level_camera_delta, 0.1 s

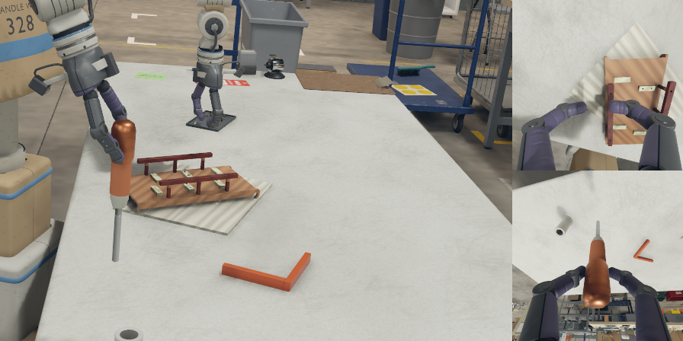R -155 423 1138, 43 90 -7, 12 2 99, 29, tips 0 -24 145, 0 22 146. L -60 609 1848, 0 100 1, 47 0 -88, 30, tips 0 23 130, 0 -23 131. Base. Camera 739, 3 36 93, 100 -9 0

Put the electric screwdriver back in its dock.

R498501455500511499485t500524490i500465483 L500500500500500500500t500499500i500500500 B500500500
